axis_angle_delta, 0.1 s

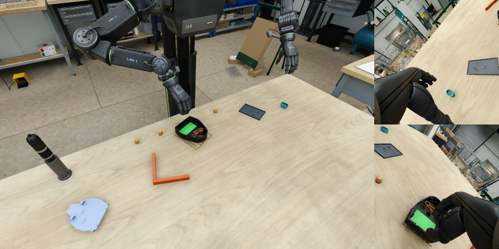R 390 -241 108, 0 1 -100, 94 33 0, 26, tips 12 20 104, 18 58 105, 3 59 105, -10 59 102, -23 60 92. L 432 291 184, 0 0 -100, -94 34 0, 81, tips 13 10 103, 18 -89 104, 3 -90 105, -11 -90 102, -24 -88 86. Base. Camera 942 -526 617, -63 34 -70, 49 87 -1

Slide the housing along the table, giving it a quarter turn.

right position: 0.1 0.1 -3.4; rotation: -0.85 -0.14 0.50 0.2; gripper: 2.5; thumb: 0.0 0.0 0.0; middle: 0.0 -0.1 0.0; ring: 0.0 -0.1 0.0; little: 0.0 0.0 0.0
left position: 0.0 0.0 0.0
base: 0.0 0.0 0.0
